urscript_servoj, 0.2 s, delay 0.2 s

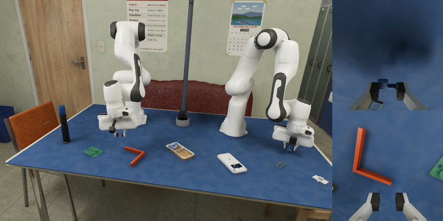R joints 21 4 -11 150 20 23 -13, 497 -288 131, 4 13 -99, 8 -99 -13, 24. L joints -56 12 4 161 2 9 -70, 286 643 47, 0 -3 -100, 28 96 -3, 25. Camera 1489 128 681, -92 -16 -36, -18 98 2
servoj([0.3630, 0.0745, -0.1975, 2.6167, 0.3524, 0.4101, -0.2302]) # right
rq_move(180) # right
servoj([-0.9688, 0.2094, 0.0723, 2.8026, 0.0369, 0.1526, -1.2252]) # left
rq_move(174) # left

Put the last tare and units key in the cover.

servoj([0.3248, 0.0009, -0.1053, 2.6036, 0.9761, 0.5603, -1.0628]) # right
servoj([-1.0024, -0.0508, 0.2258, 2.8110, 0.3367, 0.5825, -1.3362]) # left
rq_move(195) # left
